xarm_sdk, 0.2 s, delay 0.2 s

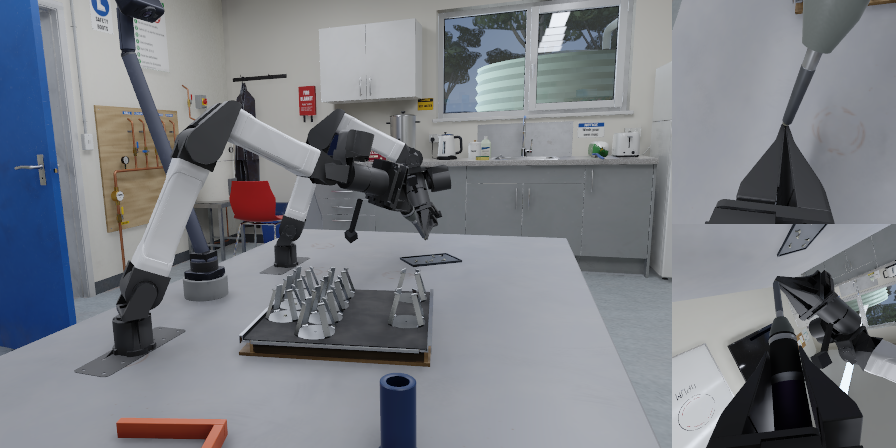R 418 189 187, 48 85 -23, -84 52 17, 33. L 455 293 102, 31 -51 -80, -94 -6 -33, 1. Camera 672 -941 344, -34 93 -16, 94 34 -3
right.set_servo_cartesian([417.7, 188.9, 187.3, 143.0, 73.2, -157.4])
right.set_gripper_position(373)
left.set_servo_cartesian([454.8, 292.8, 102.1, -157.5, -29.7, -98.1])
left.set_gripper_position(17)

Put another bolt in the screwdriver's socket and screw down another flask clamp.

right.set_servo_cartesian([417.2, 189.1, 186.9, 143.4, 73.1, -156.9])
right.set_gripper_position(260)
left.set_servo_cartesian([453.4, 292.0, 101.3, -157.9, -29.7, -98.1])
left.set_gripper_position(0)
